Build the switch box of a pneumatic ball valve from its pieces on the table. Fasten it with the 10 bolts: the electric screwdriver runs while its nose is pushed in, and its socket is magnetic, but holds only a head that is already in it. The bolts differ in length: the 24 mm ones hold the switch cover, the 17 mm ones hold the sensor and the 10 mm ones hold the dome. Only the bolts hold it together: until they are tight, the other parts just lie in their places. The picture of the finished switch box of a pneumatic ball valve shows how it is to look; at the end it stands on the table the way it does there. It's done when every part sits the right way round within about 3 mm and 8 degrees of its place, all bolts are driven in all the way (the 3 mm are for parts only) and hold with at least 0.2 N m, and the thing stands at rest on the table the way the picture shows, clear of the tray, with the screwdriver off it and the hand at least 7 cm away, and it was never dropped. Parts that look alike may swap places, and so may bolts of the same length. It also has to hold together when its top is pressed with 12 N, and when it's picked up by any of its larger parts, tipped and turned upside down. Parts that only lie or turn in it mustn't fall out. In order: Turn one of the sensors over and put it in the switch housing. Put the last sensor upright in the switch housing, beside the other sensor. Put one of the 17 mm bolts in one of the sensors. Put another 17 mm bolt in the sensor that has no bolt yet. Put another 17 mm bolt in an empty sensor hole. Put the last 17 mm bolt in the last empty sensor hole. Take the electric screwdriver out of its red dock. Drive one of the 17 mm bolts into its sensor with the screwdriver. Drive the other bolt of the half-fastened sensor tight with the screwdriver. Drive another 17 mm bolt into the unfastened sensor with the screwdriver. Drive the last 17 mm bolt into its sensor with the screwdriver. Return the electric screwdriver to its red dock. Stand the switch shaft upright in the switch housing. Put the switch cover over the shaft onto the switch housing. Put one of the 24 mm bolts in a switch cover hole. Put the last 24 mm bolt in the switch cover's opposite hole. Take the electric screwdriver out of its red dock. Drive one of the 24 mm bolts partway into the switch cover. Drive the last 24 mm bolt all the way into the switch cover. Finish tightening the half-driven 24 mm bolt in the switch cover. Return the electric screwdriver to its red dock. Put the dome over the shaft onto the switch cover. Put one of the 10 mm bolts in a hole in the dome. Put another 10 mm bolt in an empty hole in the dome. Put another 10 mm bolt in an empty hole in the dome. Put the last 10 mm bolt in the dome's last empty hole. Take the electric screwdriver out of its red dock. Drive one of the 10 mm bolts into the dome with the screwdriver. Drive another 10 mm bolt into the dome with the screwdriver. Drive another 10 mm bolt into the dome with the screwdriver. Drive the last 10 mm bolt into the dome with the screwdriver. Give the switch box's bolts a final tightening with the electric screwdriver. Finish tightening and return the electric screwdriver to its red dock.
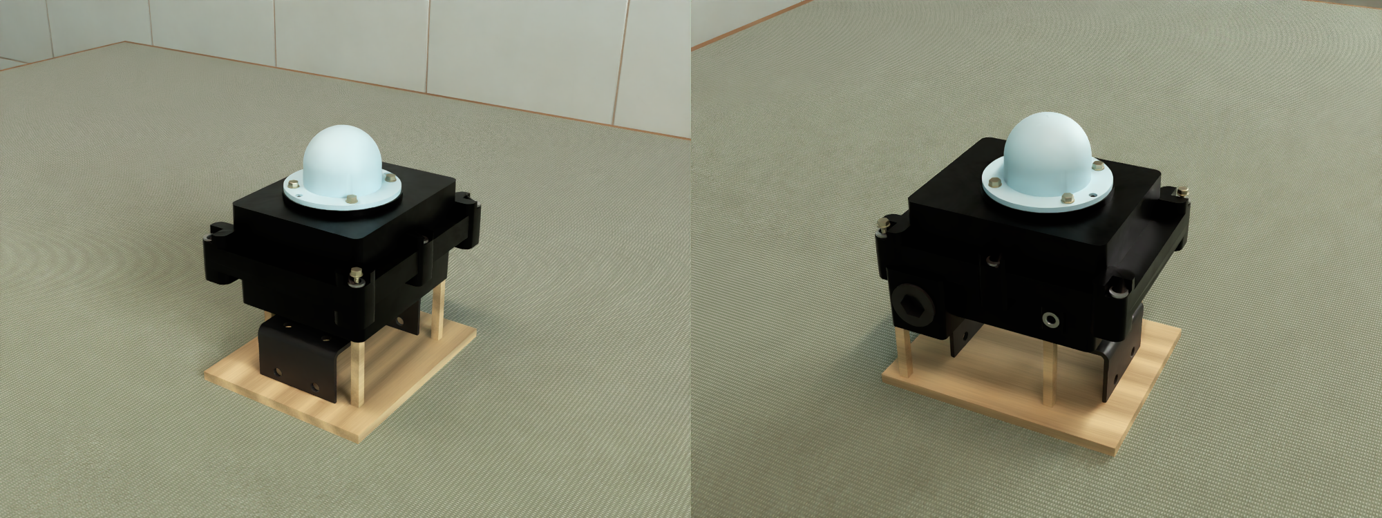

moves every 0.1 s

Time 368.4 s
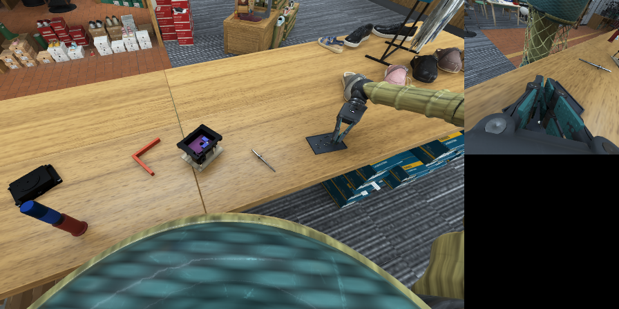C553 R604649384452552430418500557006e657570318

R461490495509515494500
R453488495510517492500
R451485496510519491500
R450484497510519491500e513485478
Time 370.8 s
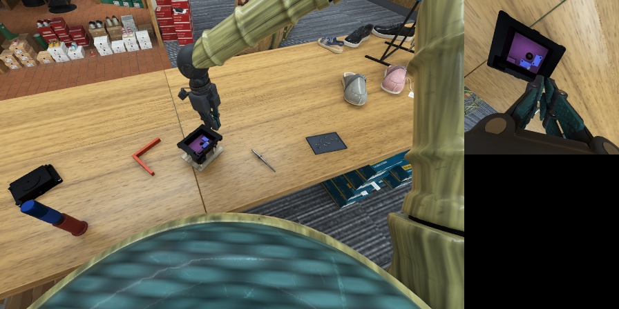C553 R478623381516599500550492586006e569502348

R458516503495514490500
R469520502496511493500e453521513
R484519502498506497500
R495515501499502499500
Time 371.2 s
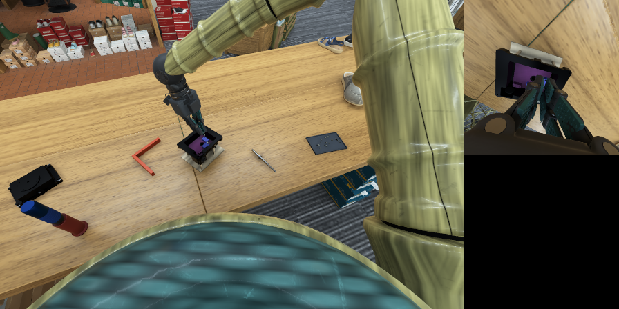C553 R466632382525597492561491579006e548510353

R500508499
hold
hold
hold
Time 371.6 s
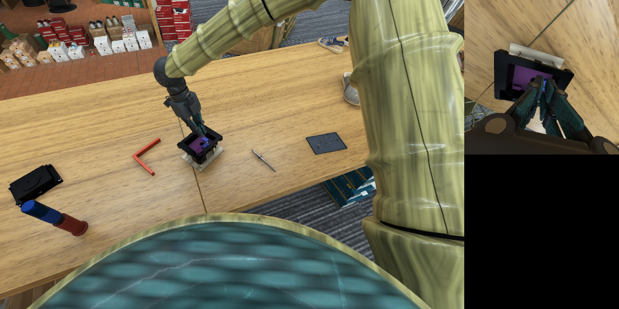C553 R466633381525597492561491579006e547511353

hold
hold
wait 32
R502503499
R504508498
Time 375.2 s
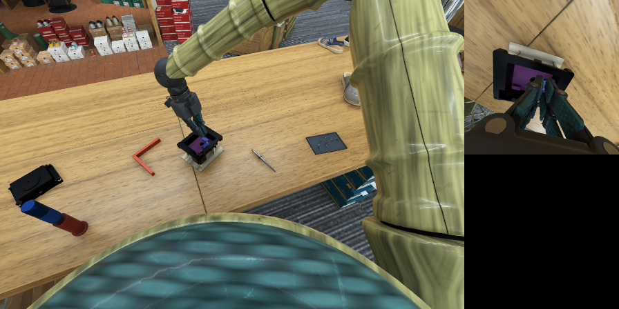C553 R467634381525597492561491579006e547511354

R503511498
R501510498
R499506499
hold
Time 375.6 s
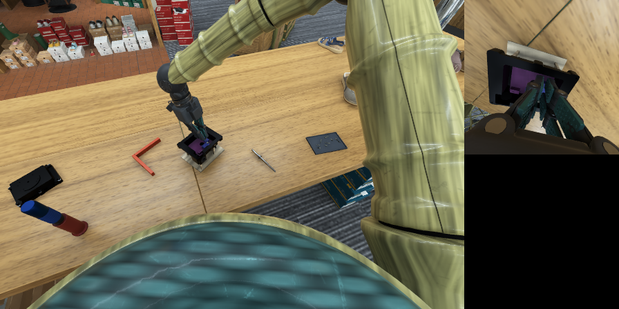C553 R467637381525597492561491579006e547512354

R500500500
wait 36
R500501500
R500502500
R500502500
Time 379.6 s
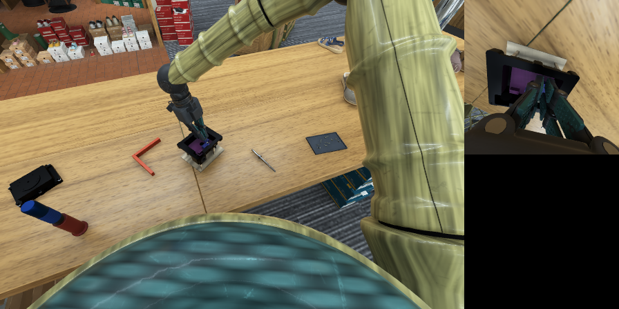C553 R468638381525597492561491579006e547513354

R500502500
hold
R500501499
R500502499
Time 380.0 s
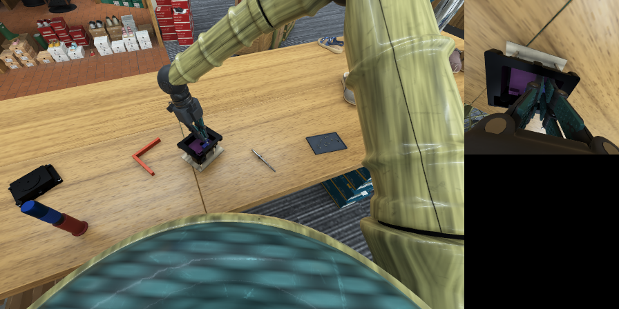C553 R468638381525597492561491579006e546513354

R500502500
R499502500
R499502500e502504502
R500502500
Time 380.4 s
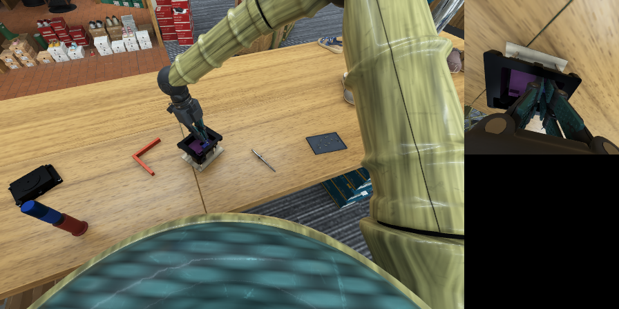C553 R467639381525597492561491579006e546514355

hold
hold
hold
hold
R500500500500500500504
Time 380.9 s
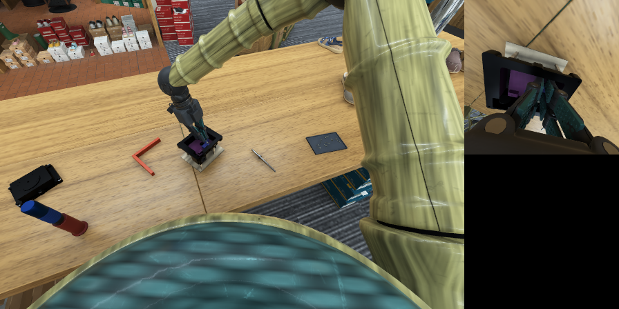C553 R467640381525597492561491579006e547514355

hold
hold
hold
R500496500
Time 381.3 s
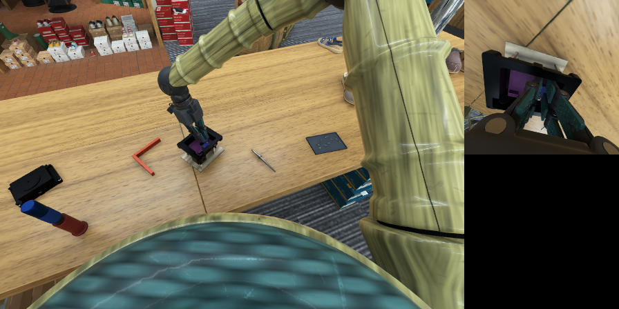C553 R467640381525597492561491579010e547514355

R499489500
R498483501
R497481502
R496483504
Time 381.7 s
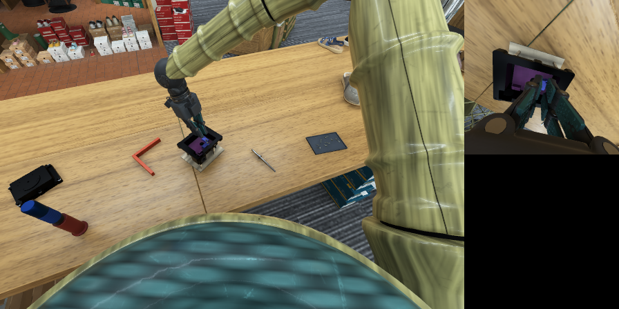C553 R467633381525597492561491579010e547511353

R495488505
R496494504e500502501
hold
R500500501
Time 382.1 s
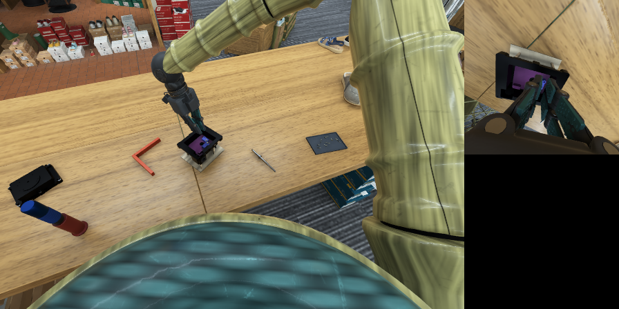C553 R465630383525597492561491579010e547510353

hold
hold
hold
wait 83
R501499499500499501505
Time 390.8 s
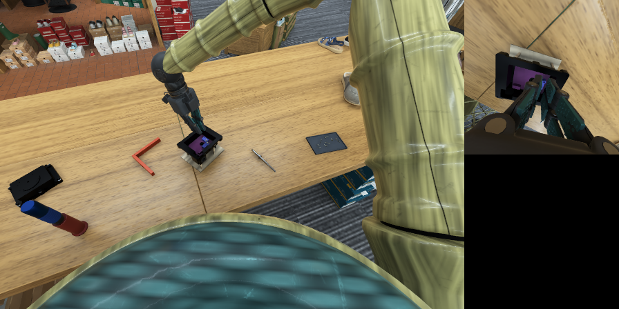C553 R465630383525597492561491579010e547510353

R510496499501495502500
R521493499503491504500
R530492499504488506496e541488493
R534493499503485508500
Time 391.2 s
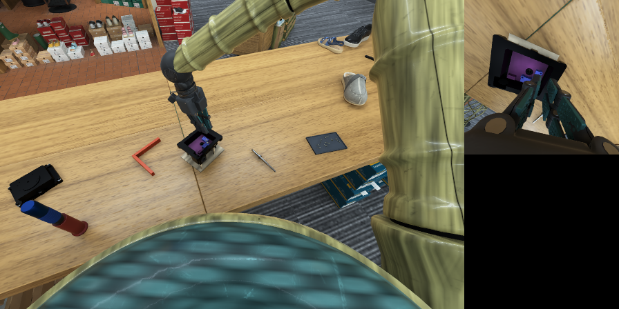C553 R473628383520598498551491585012e558506351

R535496499503484508500
R536498500503484508500e554498491
R537501499502484508500
R538504500501484508500e558510490
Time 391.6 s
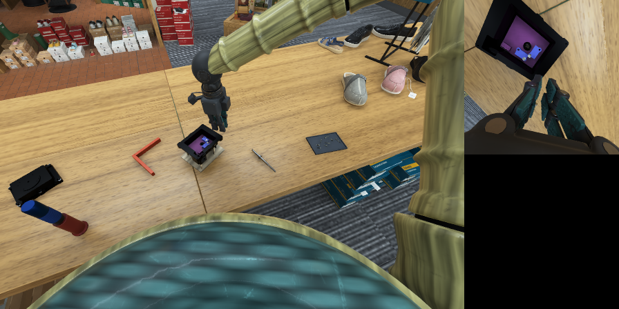C553 R489627382507600505530493595011e581505347

R538505501501485508500
R538504501501485508500e560517487
R538502501500484508500
R539503501499484508500
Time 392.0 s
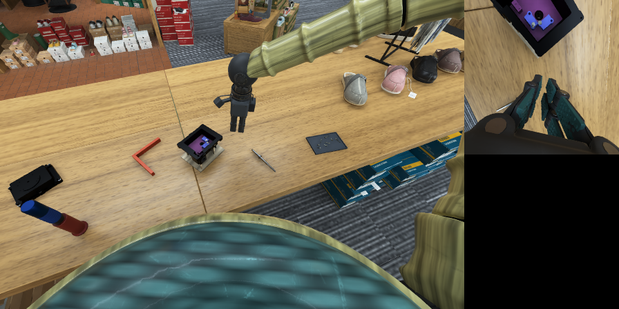C553 R505629383493600506507494600011e607512342

R539505500499484508500e558527479
R540505499499484508500
R540505499498485508500
R539504501498485508500e549532476
